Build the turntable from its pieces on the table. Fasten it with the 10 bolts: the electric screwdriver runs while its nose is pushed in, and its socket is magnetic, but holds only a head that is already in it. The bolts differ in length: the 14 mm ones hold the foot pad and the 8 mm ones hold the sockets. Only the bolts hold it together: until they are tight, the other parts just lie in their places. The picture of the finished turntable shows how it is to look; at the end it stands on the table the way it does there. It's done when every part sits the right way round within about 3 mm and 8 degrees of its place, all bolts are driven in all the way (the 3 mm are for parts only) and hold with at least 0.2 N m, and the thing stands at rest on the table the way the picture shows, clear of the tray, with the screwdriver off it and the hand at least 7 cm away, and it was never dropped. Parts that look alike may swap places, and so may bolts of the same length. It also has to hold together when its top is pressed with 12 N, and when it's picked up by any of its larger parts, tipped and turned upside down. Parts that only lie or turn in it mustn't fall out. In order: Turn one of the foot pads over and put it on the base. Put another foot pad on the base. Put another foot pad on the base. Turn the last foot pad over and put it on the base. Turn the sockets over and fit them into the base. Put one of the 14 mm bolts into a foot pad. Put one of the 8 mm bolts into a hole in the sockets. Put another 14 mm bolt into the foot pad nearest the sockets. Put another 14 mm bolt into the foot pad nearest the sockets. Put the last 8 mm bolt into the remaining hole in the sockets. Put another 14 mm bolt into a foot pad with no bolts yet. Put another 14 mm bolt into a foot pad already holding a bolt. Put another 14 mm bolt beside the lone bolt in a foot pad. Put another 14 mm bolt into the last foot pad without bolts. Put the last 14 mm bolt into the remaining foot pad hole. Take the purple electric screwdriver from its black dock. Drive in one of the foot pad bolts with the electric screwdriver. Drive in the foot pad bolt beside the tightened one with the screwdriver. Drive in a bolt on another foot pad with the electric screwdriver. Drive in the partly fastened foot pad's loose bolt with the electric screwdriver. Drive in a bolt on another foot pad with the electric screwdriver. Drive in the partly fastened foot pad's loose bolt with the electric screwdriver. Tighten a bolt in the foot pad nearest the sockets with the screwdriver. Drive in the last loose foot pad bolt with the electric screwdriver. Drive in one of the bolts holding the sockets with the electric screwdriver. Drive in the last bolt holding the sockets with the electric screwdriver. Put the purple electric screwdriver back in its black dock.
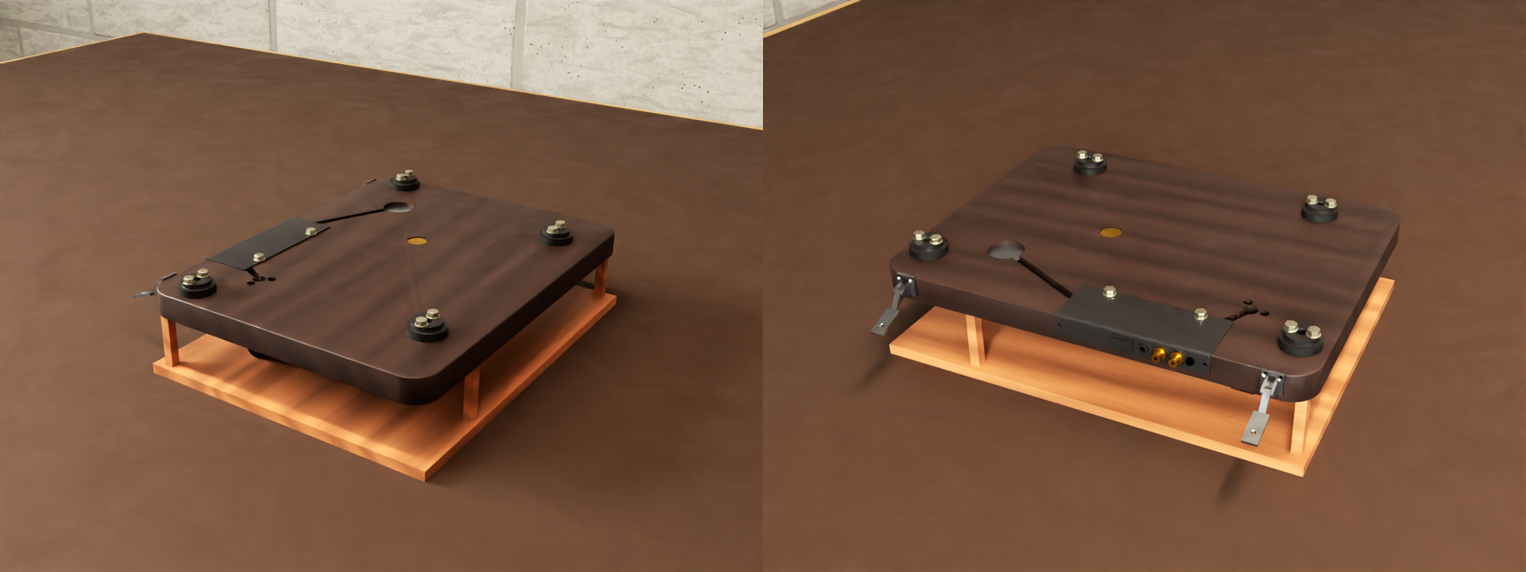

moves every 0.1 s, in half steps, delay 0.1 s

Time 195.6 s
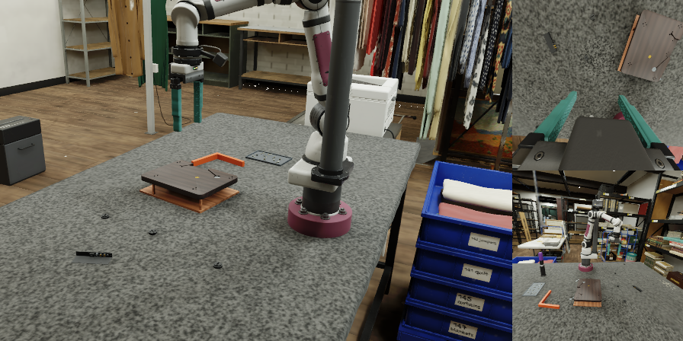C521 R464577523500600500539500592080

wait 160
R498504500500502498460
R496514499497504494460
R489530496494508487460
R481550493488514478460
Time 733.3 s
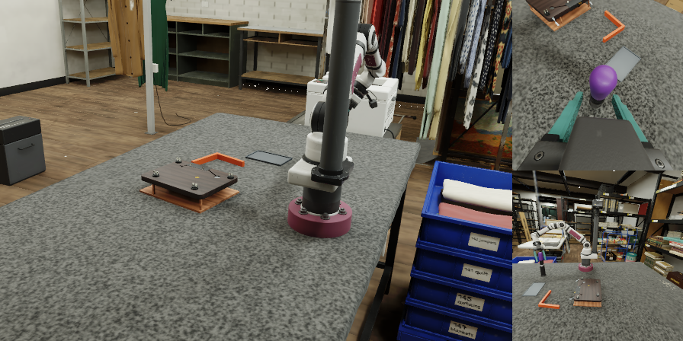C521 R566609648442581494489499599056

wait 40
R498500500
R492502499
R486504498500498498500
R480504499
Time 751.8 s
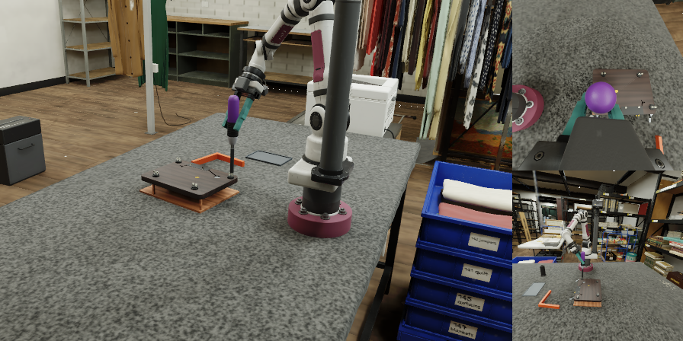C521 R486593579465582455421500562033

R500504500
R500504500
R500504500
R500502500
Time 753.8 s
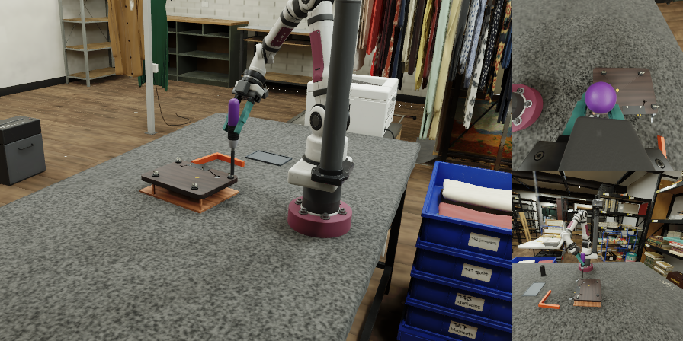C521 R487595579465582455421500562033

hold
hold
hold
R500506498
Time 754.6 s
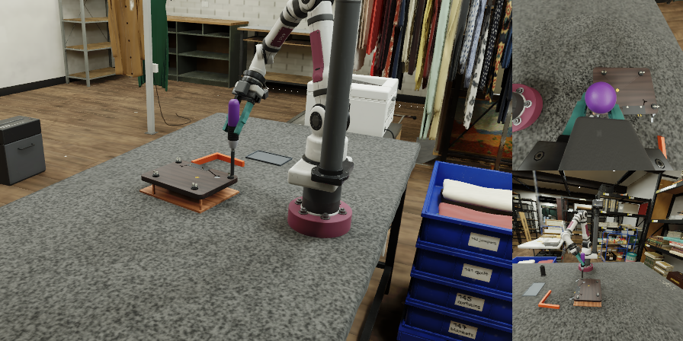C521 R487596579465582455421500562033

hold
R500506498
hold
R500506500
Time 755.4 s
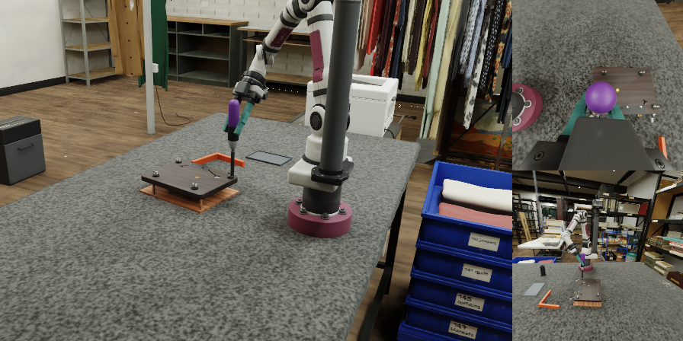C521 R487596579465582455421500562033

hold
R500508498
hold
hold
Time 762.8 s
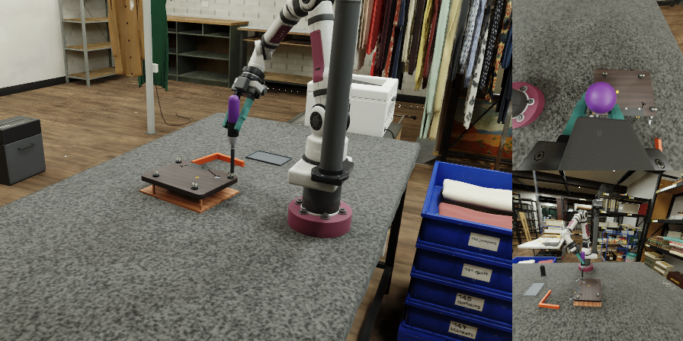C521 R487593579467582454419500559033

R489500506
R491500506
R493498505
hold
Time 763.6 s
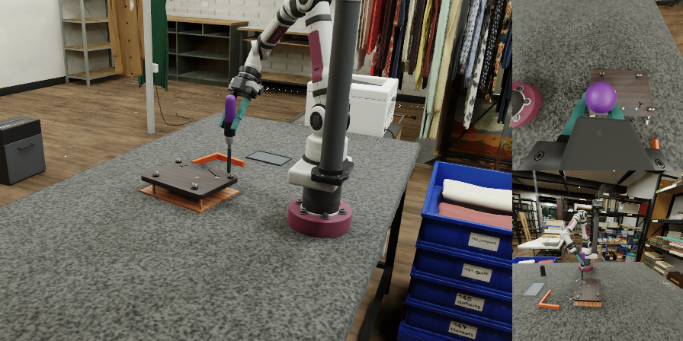C521 R484593580467582454419500558033

R500504500
R500506500
R502506500
hold
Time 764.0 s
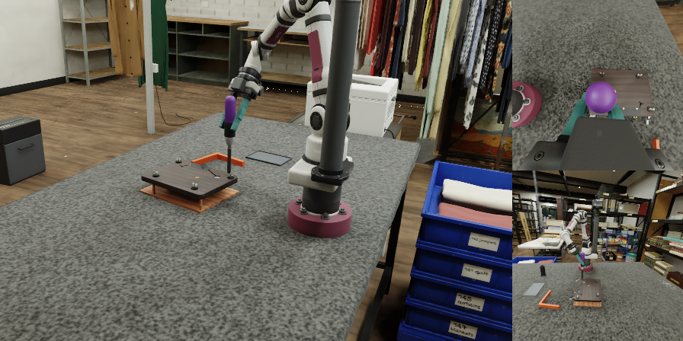C521 R484594580467582454419500559033

R502506500
R500508498
R500510498
R498512498
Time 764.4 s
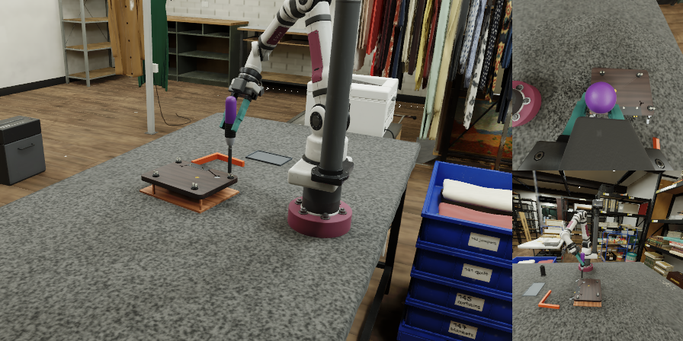C521 R484594580467582454419501559033

R500510500
hold
R500506500
hold
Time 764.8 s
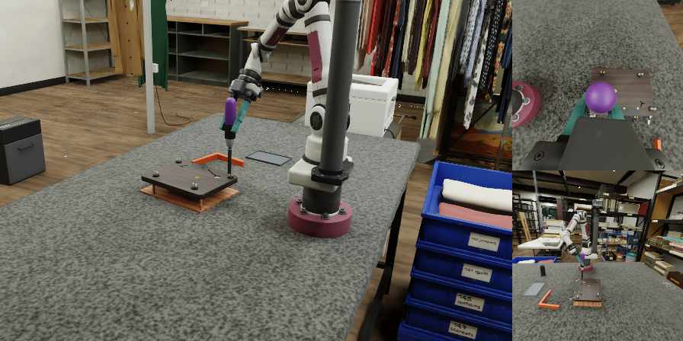C521 R484595581467582453419500559033

hold
R500506498
hold
R500506500
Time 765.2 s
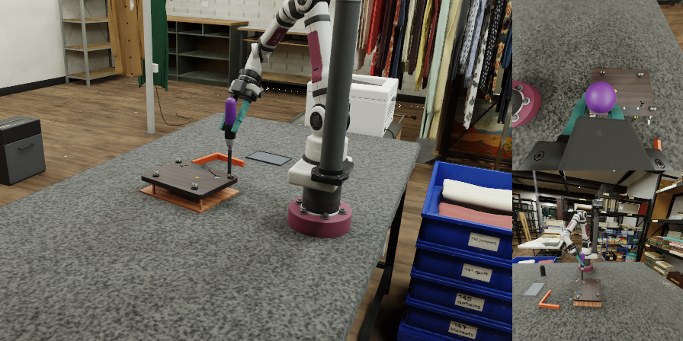C521 R484595580467582454419500559033

hold
hold
R500508498
hold
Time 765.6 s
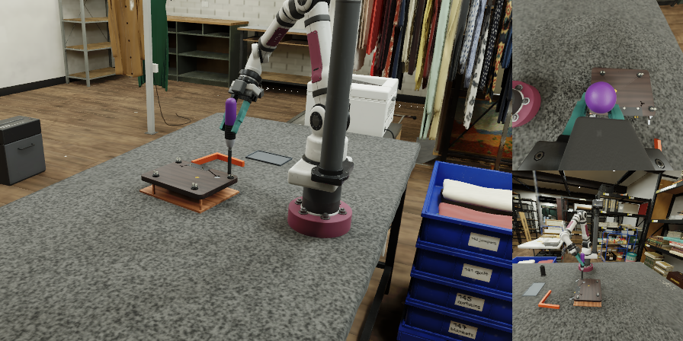C521 R485596581467582453419500559033

hold
hold
hold
hold
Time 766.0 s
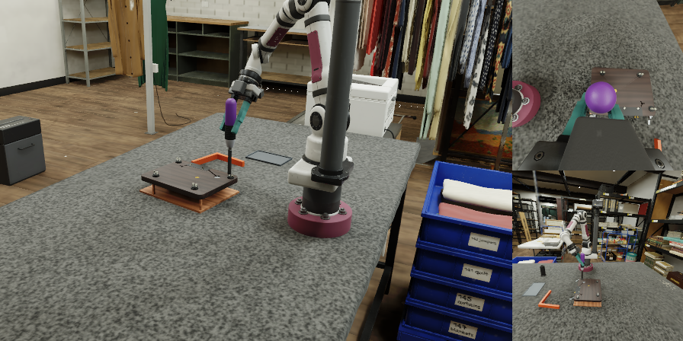C521 R485596580467582454419500559033

hold
hold
hold
R498506500
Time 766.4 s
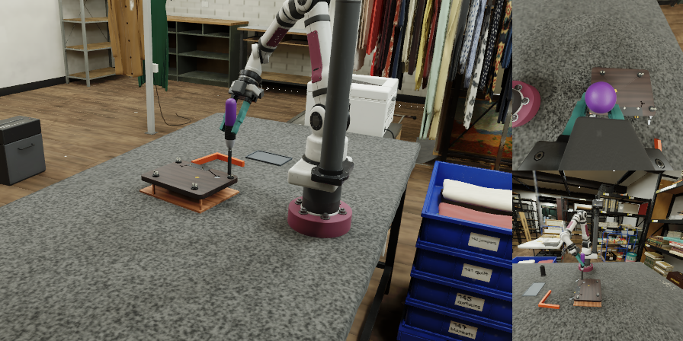C521 R485596580467582454419500558033

hold
R500506500
R500506498
hold
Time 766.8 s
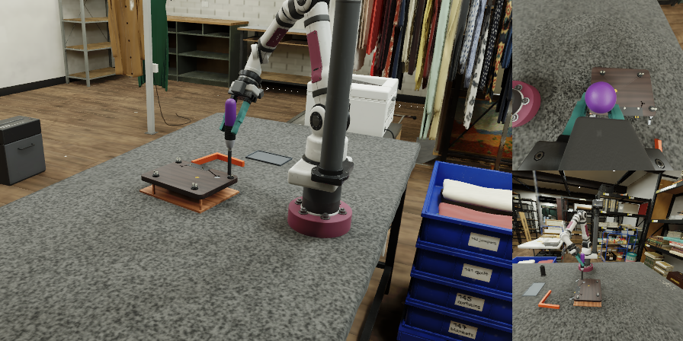C521 R484596581467582453419500559033

hold
R500506500
hold
hold
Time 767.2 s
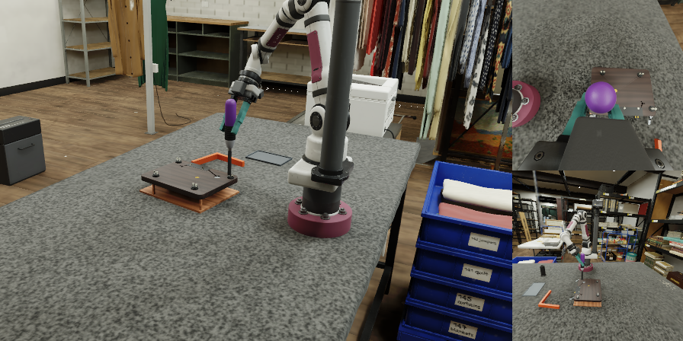C521 R484596580467582454419500558033

hold
R500508498
hold
hold
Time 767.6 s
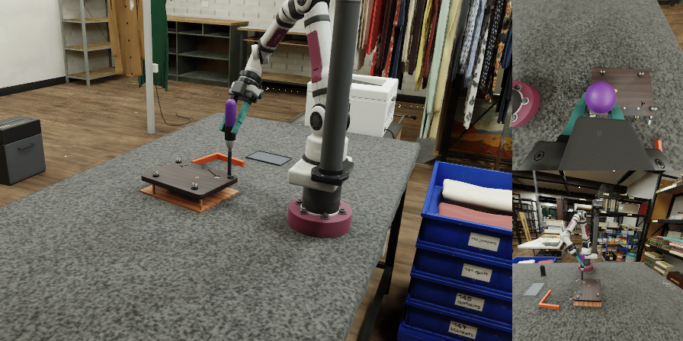C521 R484596580467582454419500559033

hold
hold
hold
hold
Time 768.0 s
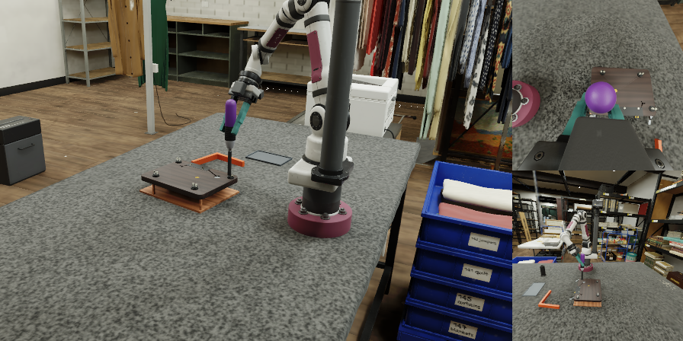C521 R485597580467582454419500559033

hold
hold
R498506500
hold
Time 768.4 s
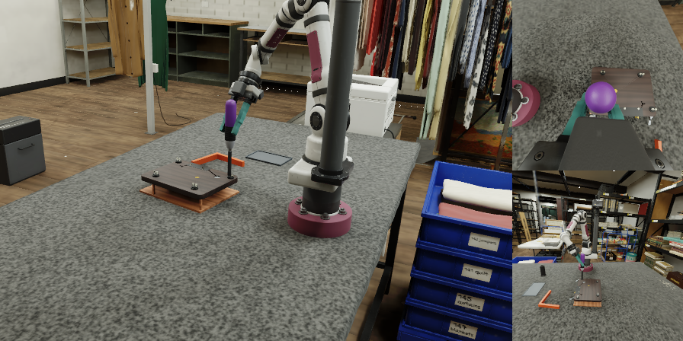C521 R485597580467582454419500558033

hold
hold
hold
hold
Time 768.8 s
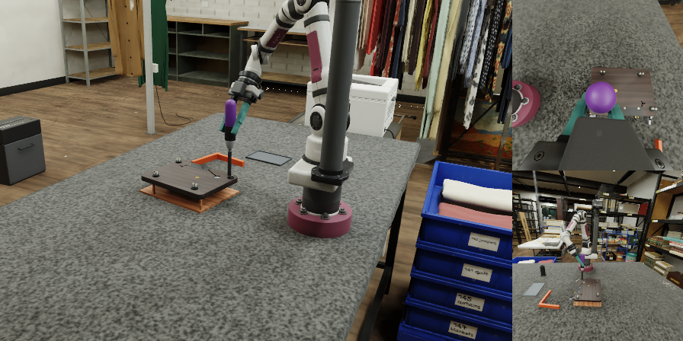C521 R484597581467582453419500558033

R500504498
R500500498500498502500
R500494498500494502500
R500490500
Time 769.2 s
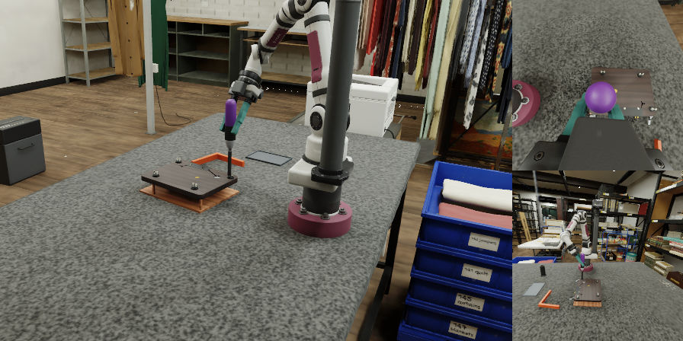C521 R485596580467582453418500557033

R500490500500496500500
R500488500
R500490500
hold
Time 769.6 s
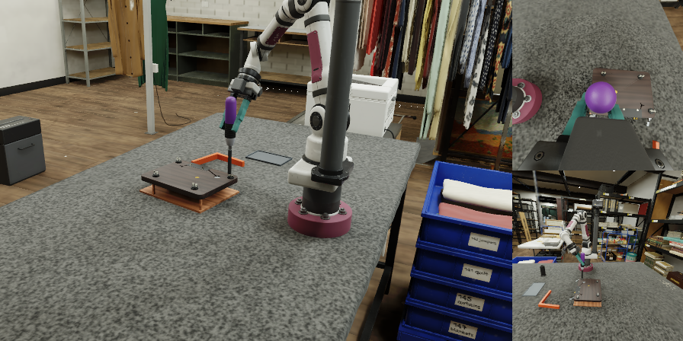C521 R485594580468582453417500556033

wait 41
R500498500
R498492498
R493488495500498500500
R485484484500490500500
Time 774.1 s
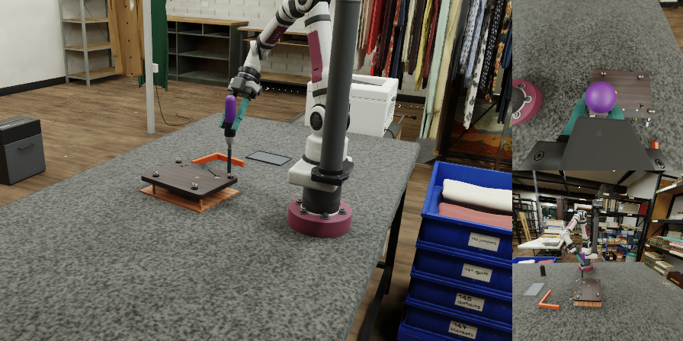C521 R484593580469582453417500555033

R473482468498482500500
R458484450498472500500
R447486436498466500500
R442488426498462502500
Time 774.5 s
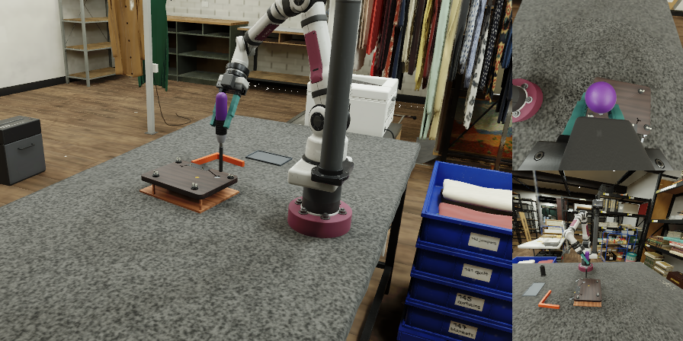C521 R477590572477582448409501542033

R441490424498464502500
R451496435498470502500
R464500451498478502500
R479502469499488504500
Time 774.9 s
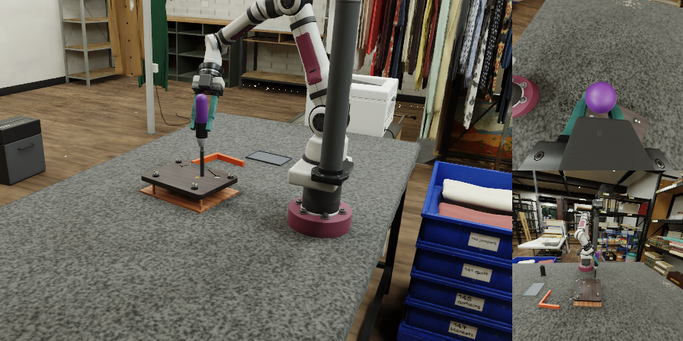C521 R466589558490582444402501518033

R489504484498494502500
hold
hold
hold
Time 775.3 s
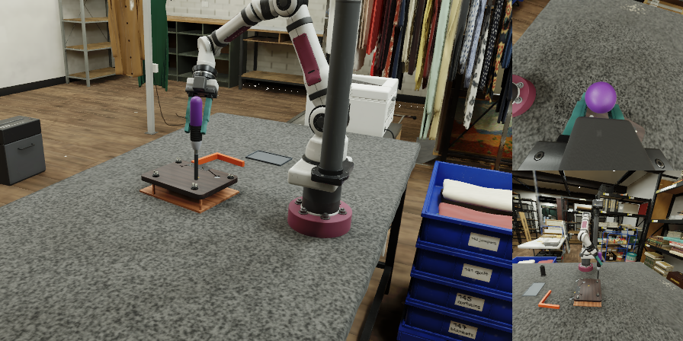C521 R464590555491582443401500514033

hold
R500498500
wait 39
R500502502
R500508502
R500512502
R500512500
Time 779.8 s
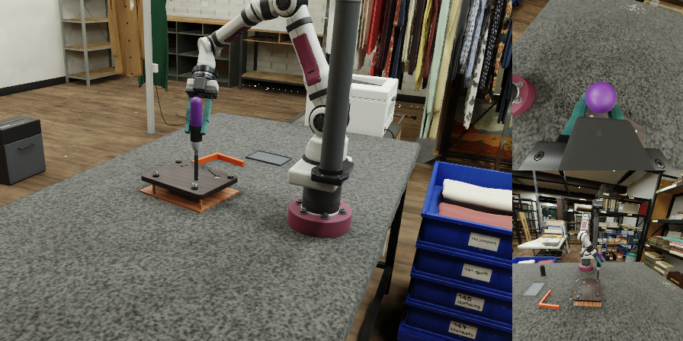C521 R464591555491582443401500514033

R500508500
R500504500
R500502502
R500504502
